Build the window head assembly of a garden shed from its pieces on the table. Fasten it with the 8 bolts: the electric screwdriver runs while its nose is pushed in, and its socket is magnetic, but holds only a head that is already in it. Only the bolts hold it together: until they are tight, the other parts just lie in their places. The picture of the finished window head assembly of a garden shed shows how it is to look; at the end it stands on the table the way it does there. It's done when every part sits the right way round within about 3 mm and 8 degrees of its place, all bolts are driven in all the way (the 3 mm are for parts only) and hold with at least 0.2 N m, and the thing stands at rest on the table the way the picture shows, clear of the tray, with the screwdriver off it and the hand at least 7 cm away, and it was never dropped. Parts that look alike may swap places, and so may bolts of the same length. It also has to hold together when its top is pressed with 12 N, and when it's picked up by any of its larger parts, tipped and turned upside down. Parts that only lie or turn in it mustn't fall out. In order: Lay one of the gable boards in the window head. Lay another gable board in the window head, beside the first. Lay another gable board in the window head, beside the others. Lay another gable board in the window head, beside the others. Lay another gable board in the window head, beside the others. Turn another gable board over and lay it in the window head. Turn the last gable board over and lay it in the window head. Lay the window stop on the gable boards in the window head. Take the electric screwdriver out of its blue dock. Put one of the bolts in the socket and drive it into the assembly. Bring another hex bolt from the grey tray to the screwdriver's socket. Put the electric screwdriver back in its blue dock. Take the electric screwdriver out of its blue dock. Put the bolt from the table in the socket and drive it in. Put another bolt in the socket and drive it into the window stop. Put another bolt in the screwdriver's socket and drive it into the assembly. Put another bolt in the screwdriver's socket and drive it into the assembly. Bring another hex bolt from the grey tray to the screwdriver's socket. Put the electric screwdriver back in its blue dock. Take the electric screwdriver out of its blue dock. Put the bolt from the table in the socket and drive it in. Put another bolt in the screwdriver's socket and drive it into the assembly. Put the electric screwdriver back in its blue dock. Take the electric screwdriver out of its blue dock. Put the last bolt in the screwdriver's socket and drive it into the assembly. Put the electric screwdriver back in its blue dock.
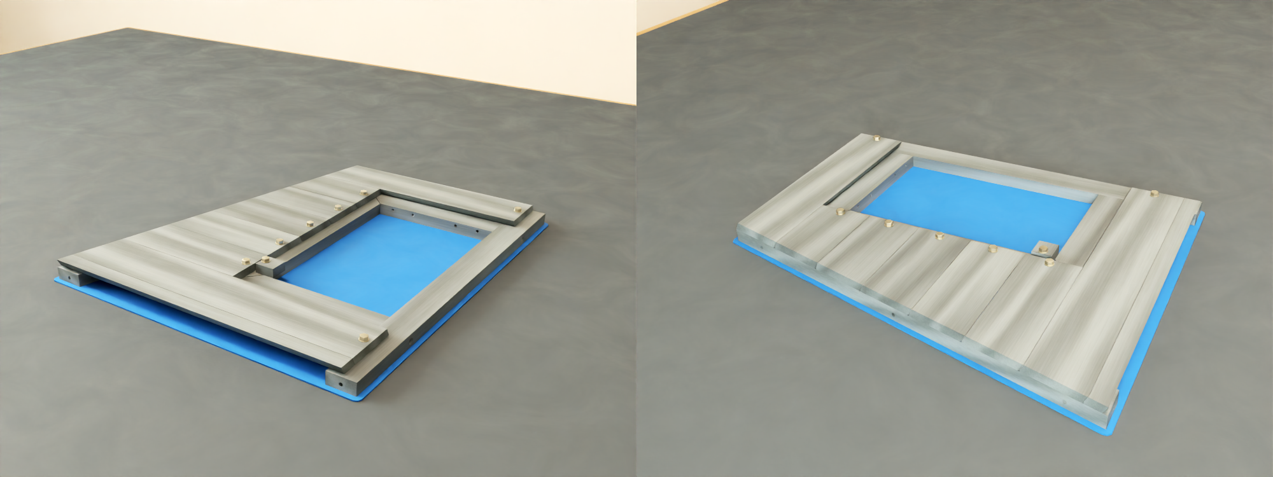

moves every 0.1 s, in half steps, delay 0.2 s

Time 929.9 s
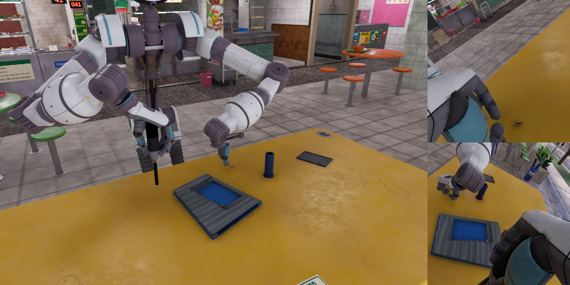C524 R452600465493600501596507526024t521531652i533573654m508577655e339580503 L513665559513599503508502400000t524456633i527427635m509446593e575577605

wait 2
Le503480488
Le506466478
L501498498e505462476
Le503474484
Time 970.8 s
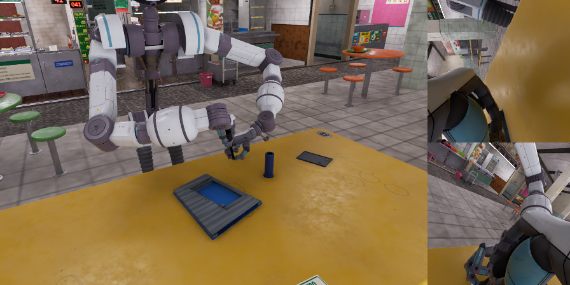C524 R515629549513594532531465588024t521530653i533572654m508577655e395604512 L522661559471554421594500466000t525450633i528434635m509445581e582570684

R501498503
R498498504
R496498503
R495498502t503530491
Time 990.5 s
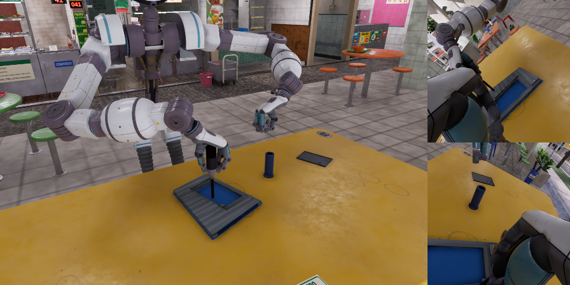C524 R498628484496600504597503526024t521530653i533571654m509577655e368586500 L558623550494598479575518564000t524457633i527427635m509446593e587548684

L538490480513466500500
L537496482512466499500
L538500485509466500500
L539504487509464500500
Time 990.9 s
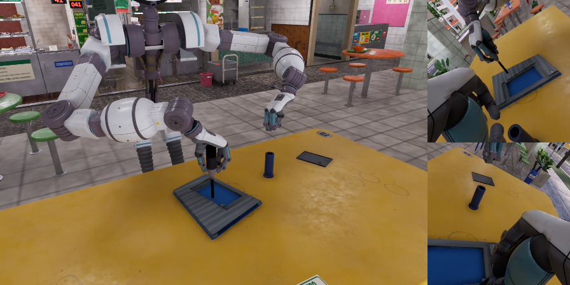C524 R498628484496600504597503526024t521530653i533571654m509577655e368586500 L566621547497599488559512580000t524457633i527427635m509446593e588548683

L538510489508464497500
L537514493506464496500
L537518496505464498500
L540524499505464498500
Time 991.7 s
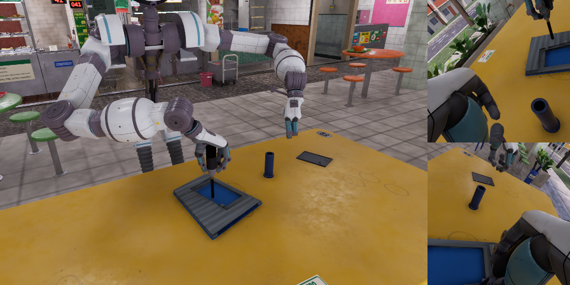C524 R498628484496600504597503526024t521530653i533571654m509577655e368586500 L584629545501600498508502600000t524457633i527427635m509446593e588549682

L539542516502464496500
L539544521501464498500
L541544521498464499500e499498506
L544544525498464499500
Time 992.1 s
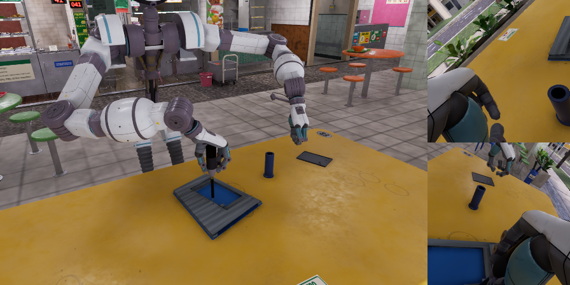C524 R498628484496600504597503526024t521530653i533571654m509577655e368586500 L594639548502600499477501597000t524457633i527427635m509446593e587550683

L544542528499464497500
L542542529498464499500
L540542528498464499500
L538542531498464499500
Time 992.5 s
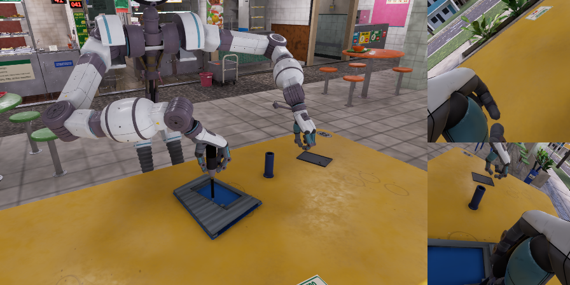C524 R498628484496600504597503526024t521530653i533571654m509577655e368586499 L603648554502600498452502588000t524457633i527427635m509446593e587550685

L539540534497464501500
L538536536496464500500
L538532536496464500500
L538530536497464501500
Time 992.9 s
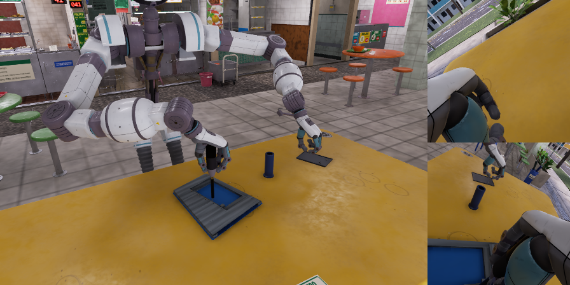C524 R498628484496600504597503526024t521530653i533571654m509577655e367586499 L611655560502600496432504574000t524457633i527427635m509446593e586552686

L537528533496464503500
L536526530496464503500
L537520529496464503500
L535516525495464502500
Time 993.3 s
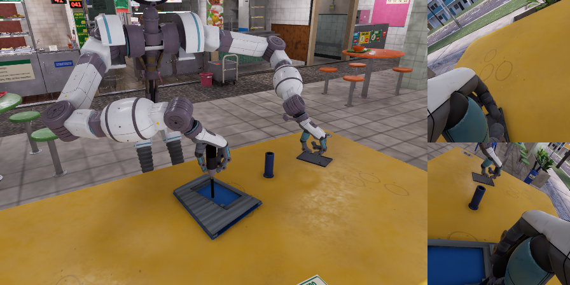C524 R498628484496600504597503526023t521530653i533571654m509577655e367586499 L619661567501600493415504552000t524457633i527427635m509446593e586554687

L534512521495466502500
L530510516496470503500
L524506511498476504500
L517504506499486502500
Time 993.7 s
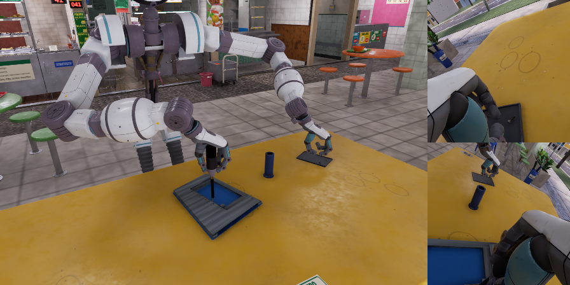C524 R498628484496600504597503526023t521530653i533571654m509577655e368586499 L626664571500599489404503529000t524457633i527427635m509446593e585556686

L510500502500494500500
L504498502500498500500
hold
hold
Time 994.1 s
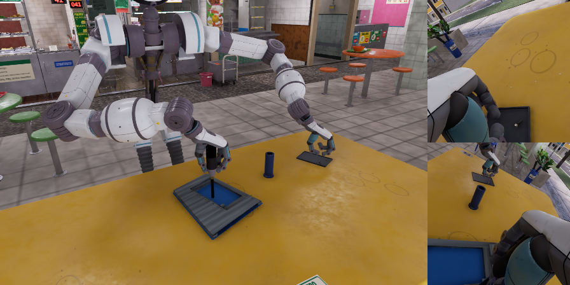C524 R498628484496600504597503526023t521530653i533571654m509577655e368586499 L629665572500599489403502522000t524457633i527427635m509446593e585557686

hold
hold
hold
L500500500
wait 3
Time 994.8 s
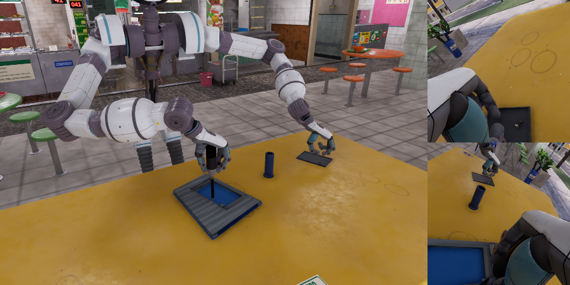C524 R498628484496600504597503526023t521530653i533571654m509577655e368586499 L629665572500599489403502522000t524457633i527427635m509446593e585557686

hold
hold
hold
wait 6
R499504502
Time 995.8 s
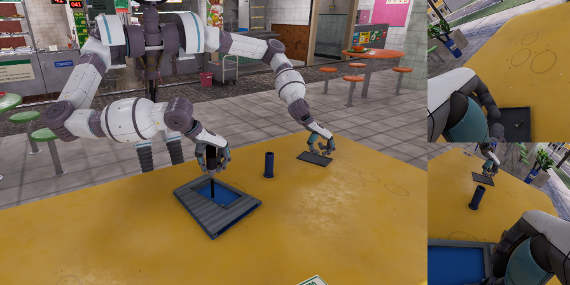C524 R498628484496600504597503526023t521530653i533571654m509577655e368586499 L629665572500599489403502522000t524457633i527427635m509446593e585557686

R498510504
R498514504
R502510501
R502506501
R500504500
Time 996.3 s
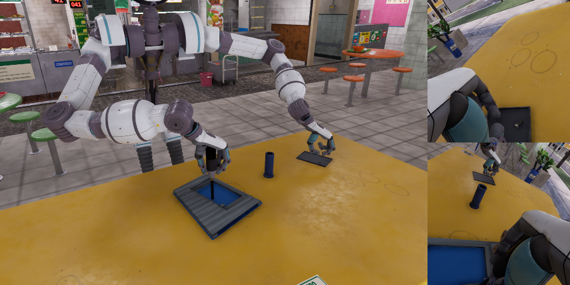C524 R498631485496600504597503526023t521530653i533571654m509577655e367588500 L629665572500599489403502522000t524457633i527427635m509446593e585557686

R500504500
R500504500e501496498
R500502500
R498502499
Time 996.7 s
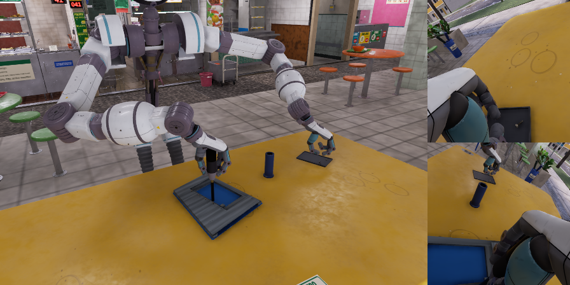C524 R498632485496600504597503526023t521530653i533571654m509577655e367588500 L629665572500599489403502522000t524457633i527427635m509446593e585557686

R499502497
R503502495
R504504497
R504504502
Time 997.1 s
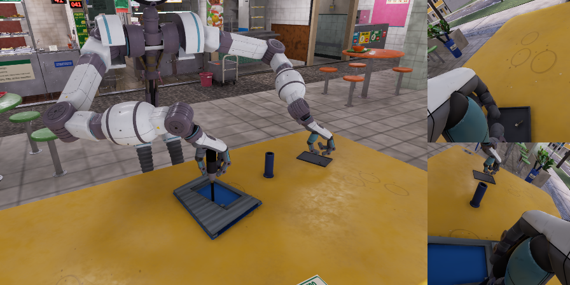C524 R498632485496600504597503526023t521531652i533571654m509577655e368588500 L629665572500599489403502522000t524457633i527427635m509446593e585558686

R503502504
R501502507
R497502505
R496504505
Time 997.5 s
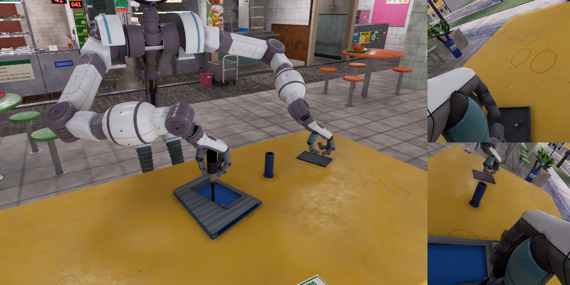C524 R498633485496600504597503526023t521530652i533571654m509577655e368588500 L629665572500599489403502522000t524457633i527427635m509446593e585558686

R495504502
R495504497
R497504496t504531490
R500504496
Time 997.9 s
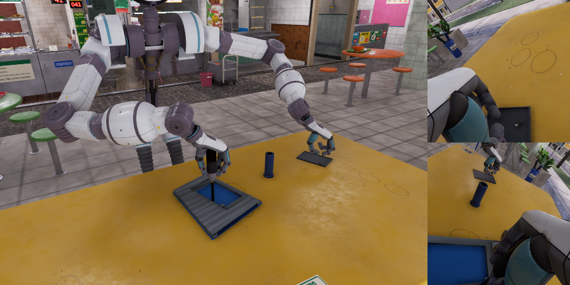C524 R497633485496600503597503526023t521531652i533571654m509577655e367588500 L629665572500599489403502522000t524457633i527427635m509446593e585558686

R504504497
R504504500
R502502501
R499498502
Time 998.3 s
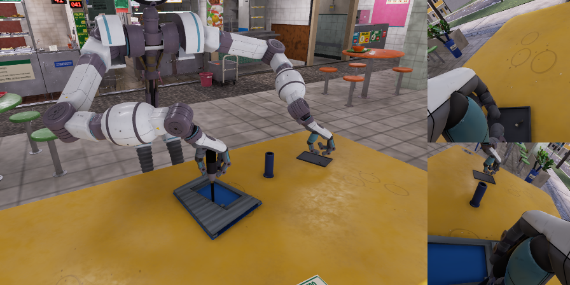C524 R498634484496600504597503526023t521530652i533571654m509577655e368588500 L629665572500599489403502522000t524457633i527427635m509446593e585558686

R498498504
hold
hold
hold
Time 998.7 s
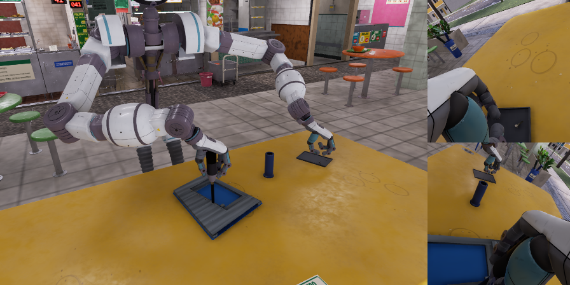C524 R498634485496600504597503526023t521530652i533571654m509577655e367588501 L629665572500599489403502522000t524457633i527427635m509446593e585557686

Rt503531490
R500500500
R500508500
R500518500
R499524502
R499522502
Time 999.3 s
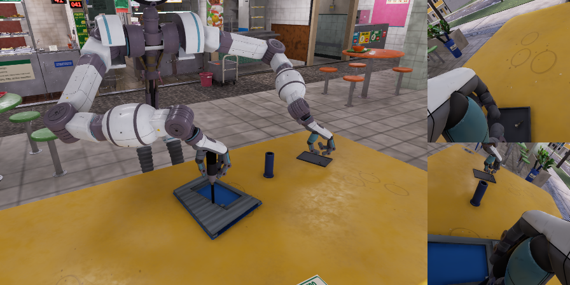C524 R498635485496600504597503526023t521530652i533571654m509577655e368589501 L629665572500599489403502522000t524457633i527427635m509446593e585557686

R500520500
R500520500502500501500i497486494
Ri498486494m499483492
hold
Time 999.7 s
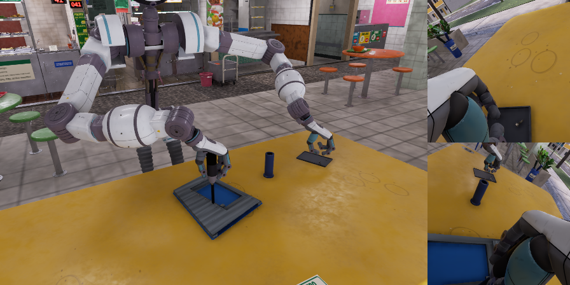C524 R498636485496600503597503526023t521530652i533571654m509577654e368589501 L629665573500599489403502522000t524457633i527427635m509446593e585558686

hold
Rm499483493
Re503530517
hold
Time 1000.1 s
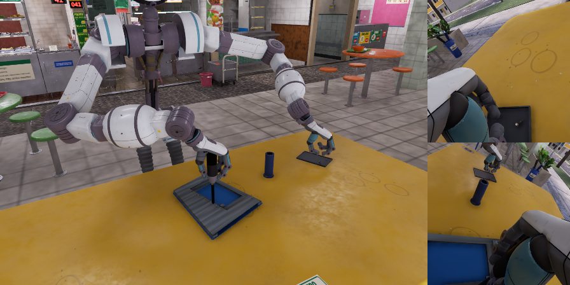C524 R498636485496600503597503526023t521530652i534570654m508577654e368589501 L629665573500599489403502522000t524457633i527427635m509446593e585558686

hold
hold
hold
hold
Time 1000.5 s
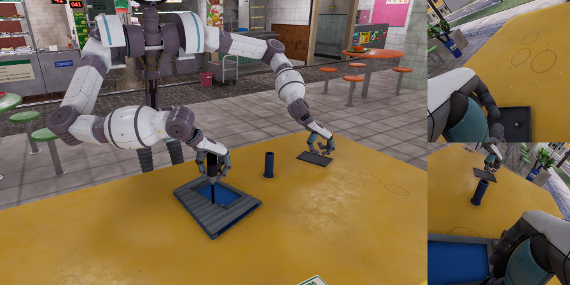C524 R498636485496600503597503526023t521530652i534570653m508577654e369592503 L629665573500599489403502522000t524457633i527427635m509446593e585558686

hold
hold
hold
hold
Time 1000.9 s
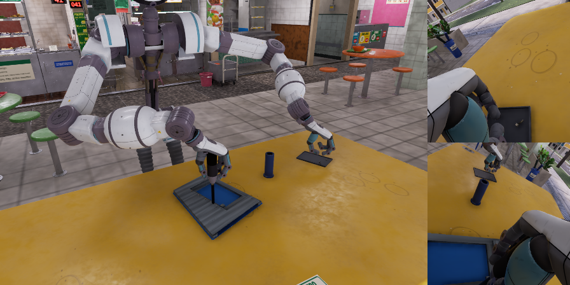C524 R498636485496600503597503526023t521530652i534570653m508577654e369592503 L629665572500599489403502522000t524457633i527427635m509446593e585558686

hold
hold
hold
hold
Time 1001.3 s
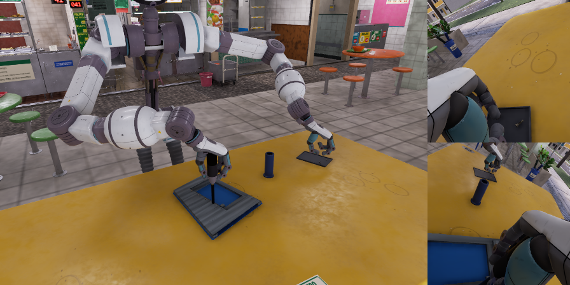C524 R498636485496600503597503526023t521530652i534570653m508577654e369592503 L629665572500599489403502522000t524457633i527427635m509446593e585558686

R498518499
L500502496
L498506490
L496512480
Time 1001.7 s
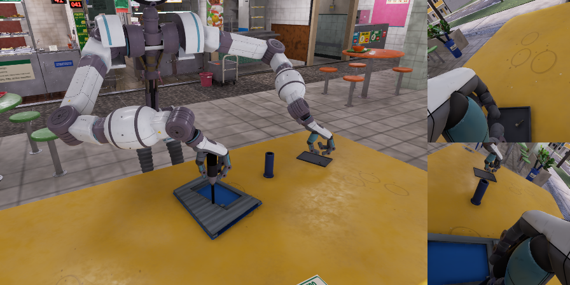C524 R498636485496600503597503526023t521530652i534570653m508577654e369592503 L629665572500599489403502522000t524457633i527427635m509446593e585558686

L495516469
L494518466e500528476
L494520471
L497518479
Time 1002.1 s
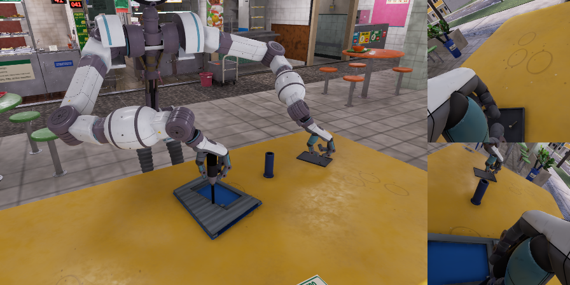C524 R498636485496600503597503526023t521530652i534570653m508577654e369593503 L628667567500599489403502522000t524457633i527427635m509446593e585563682

L501514489
L500508496
L499504497
hold
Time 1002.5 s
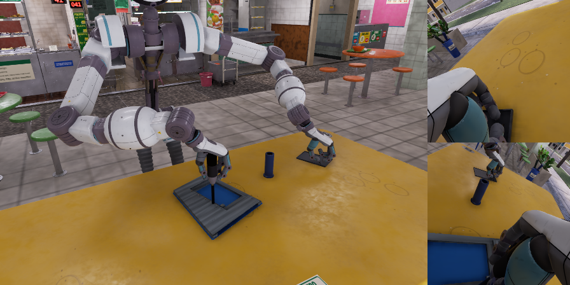C524 R498637485496600504596503526023t521530652i534570653m508577654e369593503 L627670564500599489403502522000t524457633i527427635m509446593e585566679

R498516499
R498518499
hold
L501506498
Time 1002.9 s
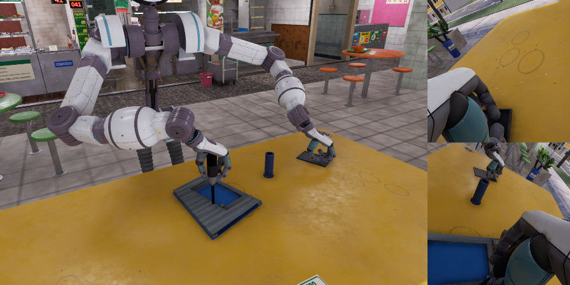C524 R498637485496600504597503526023t521530652i534570653m508577654e369593503 L627670564500599489403502522000t524457633i527427635m509446593e585566679

L501512498
L501514498
R497518501 L503512499
L504512500
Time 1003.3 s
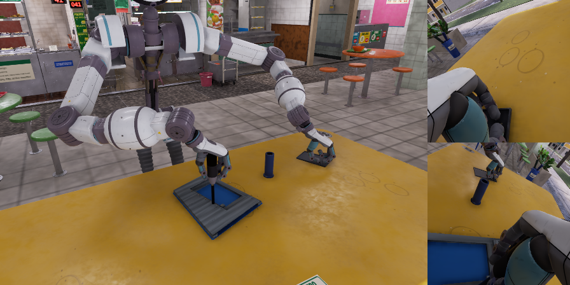C524 R498637485496600504597503526023t521530652i534570653m508577654e369593503 L627672564500599489403502522000t524457633i527427635m509446593e584567679

R498518499 L505514498
L504512500
L504510500
R500518500 L503508499t500501501
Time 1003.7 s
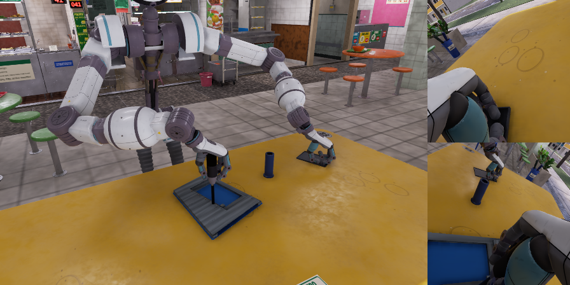C524 R498637485496600503597503526023t521530652i534570653m508577654e369593503 L628673564500599488403503522000t524456632i527428635m509446593e584568679

Lt500499501
Li500500501
Lt500497500i500502500m500500498
L503506499t500496498i500504498m500501496
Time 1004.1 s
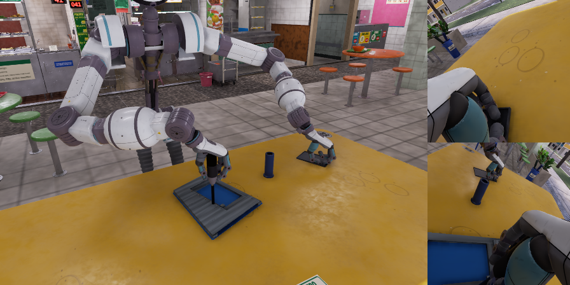C524 R498637485496600503597503526023t521530652i534570653m508577654e369593503 L628673564500599488403503522000t524456633i527428635m509446593e584568679

Lt501495498i501505498
R498518499 Lm500500496
Rt506531491i498491496m500482492 Lm500500496
Rt509532491 L501502498500500500500t500498500i500502500m500500496
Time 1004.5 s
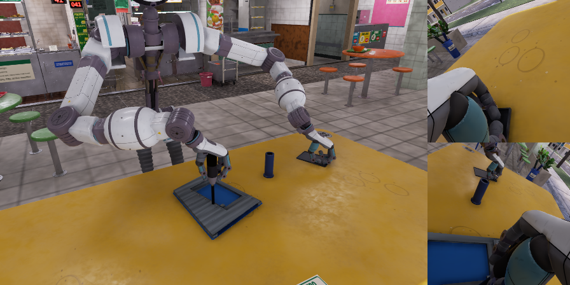C524 R498637485496600504596503527021t517530652i533567652m508577655e369593503 L628673564500599488403503522000t525451631i528432633m509447589e584568679

Lm500500496
Lt500497500m500500496
Ri497490496 Lt500497499i500503499m500500496
Lt500498500m500500496
